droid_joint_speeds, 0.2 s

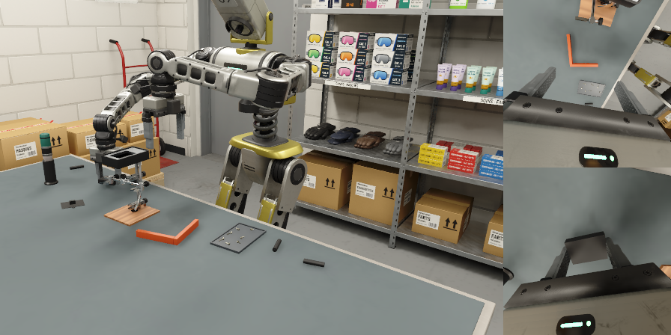R joints 58 50 -80 85 -109 73 6, 459 -291 30, 0 1 -100, -50 87 1, 63. L joints 87 31 -76 90 -92 102 -18, 480 131 275, 0 0 -100, -97 -24 0, 110. Torso joints 439. Base. Camera 1102 1120 595, -65 -68 -33, -73 69 2

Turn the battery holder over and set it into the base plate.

[0.07, 0.17, 0.23, 0.27, 0.41, 0.10, 0.05, 0.50, 0.00, 0.00, 0.00, 0.00, 0.00, 0.00, 0.00, 0.00, 0.000, 0.000, 0.000, 0.00]
